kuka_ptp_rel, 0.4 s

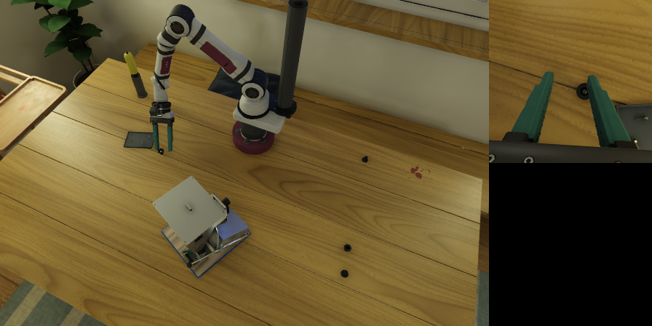R joints 77 41 119 47 51 23, 219 -279 49, 57 22 -79, 24 -97 -9, 42. Camera 768 315 1054, -51 -23 -83, -41 91 -1

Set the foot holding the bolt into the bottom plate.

PTP_REL {A1 -4.20, A2 -2.53, A3 1.76, A4 4.26, A5 -12.58, A6 7.88}
